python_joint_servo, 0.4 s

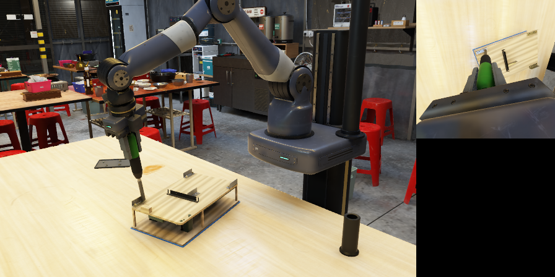R joints 6 54 59 -10 78 68, 587 -94 1003, -20 -16 -97, -92 -30 24, 30. Torso joints 588. Base. Camera 1016 822 1332, -57 -77 -29, -79 61 -3
arm.servo_j([0.103, 0.950, 1.027, -0.182, 1.367, 1.195])
arm.gripper.move(0.030)
torso.move(0.588)
base.move(0.000, 0.000, 0.000)

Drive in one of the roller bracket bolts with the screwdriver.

arm.servo_j([0.105, 0.954, 1.033, -0.183, 1.358, 1.195])
arm.gripper.move(0.000)
